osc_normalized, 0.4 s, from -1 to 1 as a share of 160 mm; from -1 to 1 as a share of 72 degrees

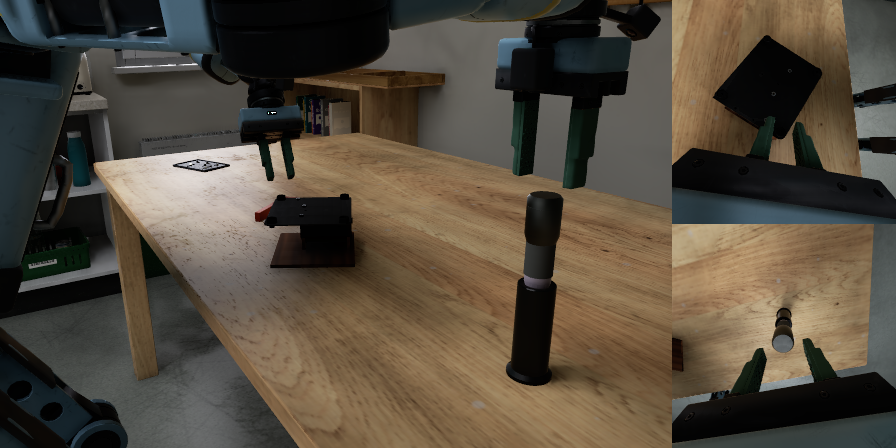R 493 -483 230, 0 1 -100, 0 -100 -1, 52. L 450 71 128, -10 -56 -82, -99 17 0, 27. Base. Camera 50 -855 356, 46 83 -31, 87 -49 -2

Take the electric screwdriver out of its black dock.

[-0.001, 0.002, -0.020, 0.000, 0.000, 0.000, 0.06, 0.000, 0.000, 0.000, 0.000, 0.000, 0.000, 0.52, 0.000, 0.000, 0.000]
